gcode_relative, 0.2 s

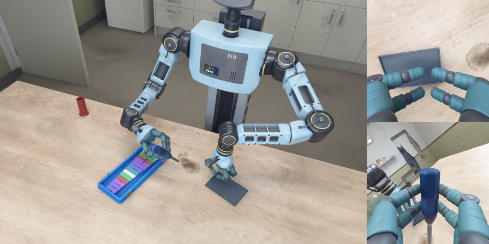R 499 -79 175, 39 91 -9, 73 -37 -57, 20, tips 19 -17 128, 19 19 131, -19 20 130, -19 -16 129. L 422 128 61, 6 -3 -100, -41 -91 0, 8, tips 19 12 109, 19 -12 109, -19 -12 109, -19 12 109. Base. Camera 1145 276 987, -68 -29 -67, -42 91 3

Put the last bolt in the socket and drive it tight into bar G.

T1 G91 G1 X-29.9 Y-29.8 Z6.0 A-1.5 B-8.0 C3.4 S4.9
T2 G91 G1 X0.1 Y0.6 Z0.1
